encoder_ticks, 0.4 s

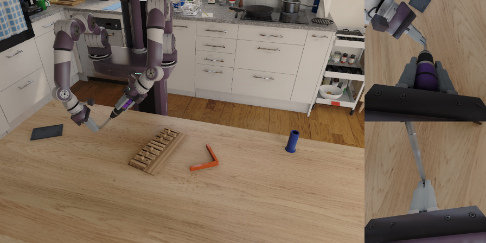R joints -6 46 28 76 41 46 43, 467 -43 82, -16 45 -88, 94 34 0, 2. L joints 8 0 62 92 75 46 -19, 420 85 193, 25 -66 -71, -73 36 -59, 35. Torso joints 712. Base. Camera 1397 602 876, -79 -19 -58, -23 97 0
1982,2574,2363,2910,2510,2567,2537,2,2142,2046,2751,3095,2906,2569,1833,35,712,0,0,2048

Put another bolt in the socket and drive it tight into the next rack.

1982,2573,2363,2911,2514,2570,2535,0,2139,2024,2788,3064,2887,2572,1678,26,712,0,0,2048
